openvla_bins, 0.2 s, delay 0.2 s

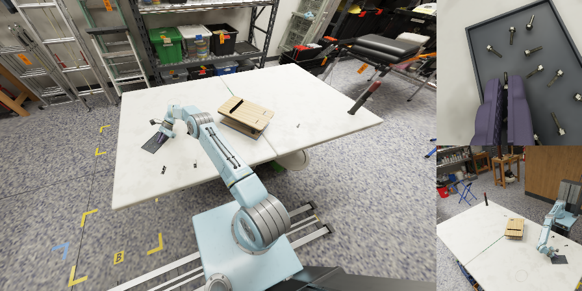R -352 -30 865, -49 87 4, -80 -47 37, 6. Base. Camera 675, 0 -62 -78

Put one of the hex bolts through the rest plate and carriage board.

128 127 127 128 128 128 27 128 128 128
